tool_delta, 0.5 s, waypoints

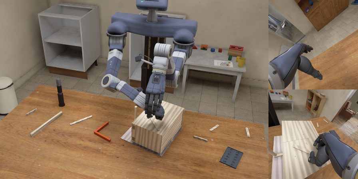R 137 1028 1327, -10 95 30, 95 0 30, 12, tips 17 28 106, 17 66 108, 7 43 74, -10 40 66, -22 39 59. L 87 728 1032, 0 100 0, 28 0 96, 96, tips 15 12 123, 21 -106 124, 4 -106 125, -13 -107 122, -28 -104 102. Base. Camera 1230, 1 53 85, 100 -2 0

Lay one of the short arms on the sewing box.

R491471494465514542499t500500501i500500500m500501500r500500500l500500500 L500500500500500500500 B500500500
